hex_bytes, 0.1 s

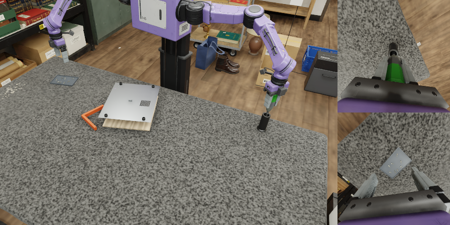R -629 762 1390, -1 100 0, 68 1 -73, 94. L 492 754 953, 0 100 0, 93 0 38, 33. Base. Camera 919, 1 65 76, 100 -1 0

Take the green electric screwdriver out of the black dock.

8008008008008008000007FF80973D81C807801C0C800800800
